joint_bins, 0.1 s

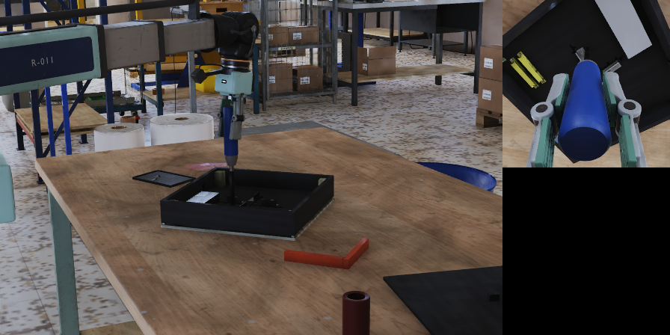R joints -26 91 131 131 1 -99 11, 670 302 203, -14 -4 -99, -25 97 -1, 31. Torso joints 685. Base. Camera 16 -1396 583, 37 90 -25, 92 -39 -2

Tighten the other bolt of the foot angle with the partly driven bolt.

128 128 128 128 128 128 128 57 128 128 128 128
